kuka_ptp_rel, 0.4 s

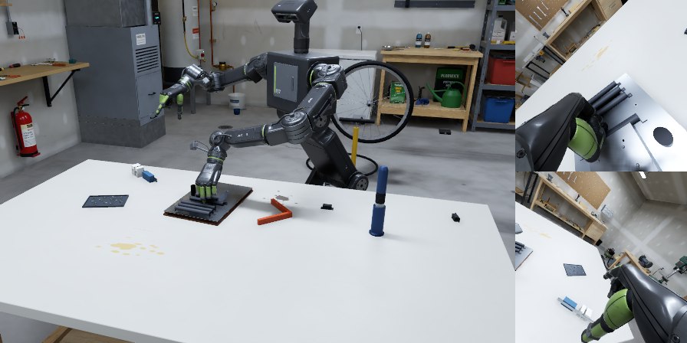R joints 44 62 -37 122 45 -61 37, 520 -240 1018, 33 9 -94, 91 24 34, 72, tips 15 -12 123, 15 106 123, 6 43 75, -10 40 66, -21 39 59. L joints 67 27 -91 83 33 -80 101, 569 162 793, 0 0 -100, -83 -56 0, 0, tips 21 -44 80, 17 -48 124, 6 -44 74, -10 -41 66, -22 -39 60. Torso joints 424. Base. Camera 1229 1495 1476, -52 -78 -36, -83 55 0

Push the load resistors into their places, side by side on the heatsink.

R: GRIP(72.3)
L: PTP_REL {A1 -0.37, A2 -0.30, A3 -0.07, A4 0.33, A5 -0.39, A6 -0.39, A7 0.59}
